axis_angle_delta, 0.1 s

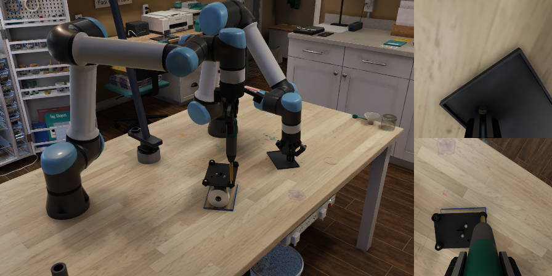R 504 -38 328, 0 0 -100, 53 -85 0, 35. L 481 375 30, -6 20 -98, -95 -30 0, 3. Camera 1244 -912 855, -62 64 -45, 72 69 -2

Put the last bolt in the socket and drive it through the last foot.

right position: 0.0 0.0 -0.2; rotation: -0.83 -0.55 -0.09 0.1; gripper: 2.5
left position: 0.0 0.0 0.0; gripper: 0.0
